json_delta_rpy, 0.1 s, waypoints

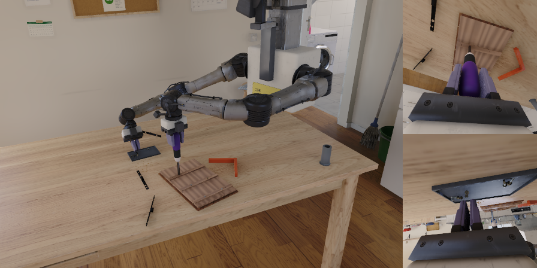R 659 -335 39, 10 64 -76, -99 16 0, 6. L 617 -17 187, 0 0 -100, -100 -2 0, 34. Base. Camera 1201 984 763, -52 -73 -43, -80 60 -4

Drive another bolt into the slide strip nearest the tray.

{"right": {"position": {"x": -0.9, "y": -1.6, "z": -7.8}, "rotation": {"roll": -0.2, "pitch": -0.3, "yaw": 0.2}, "grip": 0.09}, "left": {"position": {"x": -0.1, "y": -0.2, "z": -4.8}, "rotation": {"roll": 0.1, "pitch": -0.2, "yaw": 0.1}, "grip": 0.02}, "base": {"forward": -0.2, "left": -0.3, "turn_left": 0.0}}
